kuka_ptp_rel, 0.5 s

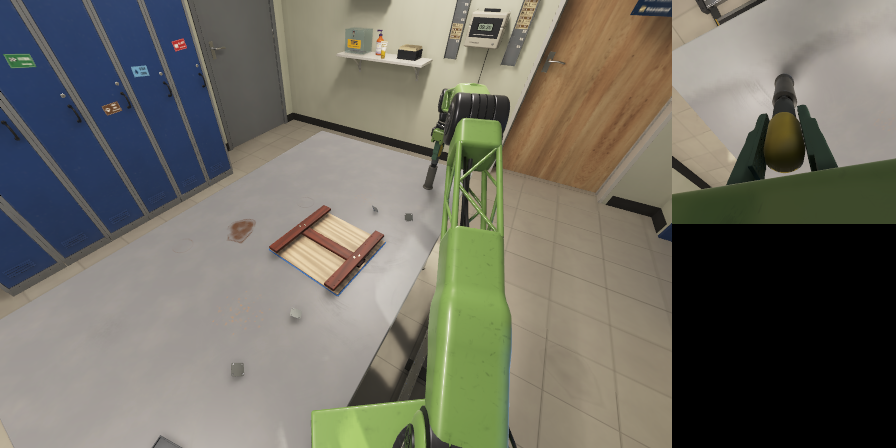R joints 20 61 46 0 72 115, 1079 -358 158, 0 1 -100, -71 71 0, 34. Torso joints 580. Base. Head -5 42. Camera 23 187 748, 74 -7 -67, -9 -100 0

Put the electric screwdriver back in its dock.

PTP_REL {A1 -0.03, A2 0.14, A3 0.37, A4 0.00, A5 -0.52, A6 0.03}
GRIP(21.9)
